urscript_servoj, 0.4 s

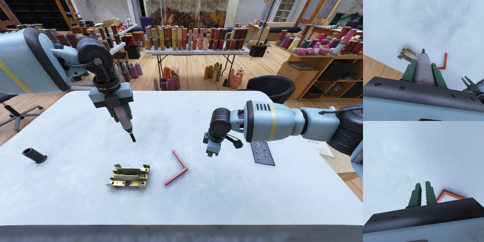R joints 108 32 -106 103 83 -74 0, 465 -136 102, 0 1 -100, -95 32 1, 12. L joints 131 42 -103 100 -76 88 -105, 498 215 298, 0 0 -100, 32 -95 0, 36. Torso joints 449. Base. Head 0 45. Camera 170 0 606, 71 0 -71, 0 -100 0
servoj([1.8807, 0.5672, -1.8418, 1.7911, 1.4506, -1.2846, 0.0066]) # right
rq_move(227) # right
servoj([2.2938, 0.7353, -1.8016, 1.7532, -1.3224, 1.5331, -1.8285]) # left
rq_move(171) # left
set_torso([0.449])
set_base([0.000, 0.000, 0.0000])
set_head([-0.0007, 0.7863])

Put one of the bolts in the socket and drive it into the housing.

servoj([1.8597, 0.7285, -1.8288, 1.8231, 1.4216, -1.2787, 0.4083]) # right
servoj([2.3126, 0.5443, -1.7876, 1.7370, -1.2750, 1.4950, -1.6641]) # left
rq_move(254) # left
set_torso([0.447])
set_head([-0.0021, 0.7867])
